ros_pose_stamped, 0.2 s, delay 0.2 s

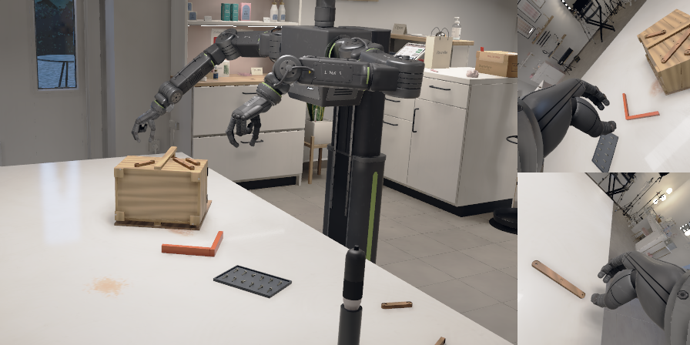R 445 -567 77, 0 0 -100, 96 -29 0, 28, tips 12 19 105, 20 60 105, 6 60 105, -8 34 56, -18 33 50. L 521 377 273, 0 0 -100, -98 17 0, 28, tips 12 -19 104, 20 -60 105, 6 -60 105, -8 -33 55, -18 -33 50. Base. Camera 1261 1781 622, -47 -84 -26, -88 48 4
right_pose: {position: {x: 0.4454, y: -0.5667, z: 0.0772}, orientation: {x: 0.802, y: 0.597, z: 0.001, w: 0.002}}
right_gripper: {position: 0.0284}
right_thumb: {thumb_x: 0.0121, thumb_y: 0.0188, thumb_z: 0.1046}
right_index: {index_x: 0.0199, index_y: 0.0601, index_z: 0.1051}
right_middle: {middle_x: 0.0057, middle_y: 0.0596, middle_z: 0.1052}
right_ring: {ring_x: -0.0082, ring_y: 0.0342, ring_z: 0.0557}
right_little: {little_x: -0.0182, little_y: 0.0328, little_z: 0.0498}
left_pose: {position: {x: 0.5211, y: 0.3773, z: 0.2726}, orientation: {x: -0.643, y: 0.766, z: 0.001, w: 0.002}}
left_gripper: {position: 0.0283}
left_thumb: {thumb_x: 0.0122, thumb_y: -0.0191, thumb_z: 0.1042}
left_index: {index_x: 0.0197, index_y: -0.0599, index_z: 0.1051}
left_middle: {middle_x: 0.0056, middle_y: -0.0600, middle_z: 0.1049}
left_ring: {ring_x: -0.0084, ring_y: -0.0334, ring_z: 0.0555}
left_little: {little_x: -0.0177, little_y: -0.0326, little_z: 0.0503}
base: {forward: 0.0000, left: 0.0000, turn_left: 0.000}

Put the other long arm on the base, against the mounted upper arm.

right_pose: {position: {x: 0.4474, y: -0.5586, z: 0.0707}, orientation: {x: 0.801, y: 0.599, z: 0.000, w: 0.001}}
right_gripper: {position: 0.0280}
right_thumb: {thumb_x: 0.0122, thumb_y: 0.0188, thumb_z: 0.1045}
right_index: {index_x: 0.0199, index_y: 0.0602, index_z: 0.1051}
right_ring: {ring_x: -0.0081, ring_y: 0.0342, ring_z: 0.0554}
right_little: {little_x: -0.0182, little_y: 0.0329, little_z: 0.0493}
left_gripper: {position: 0.0284}
left_thumb: {thumb_x: 0.0124, thumb_y: -0.0188, thumb_z: 0.1042}
left_index: {index_x: 0.0197, index_y: -0.0594, index_z: 0.1051}
left_middle: {middle_x: 0.0056, middle_y: -0.0601, middle_z: 0.1049}
left_little: {little_x: -0.0179, little_y: -0.0328, little_z: 0.0499}
base: {forward: 0.0000, left: -0.0001, turn_left: 0.000}
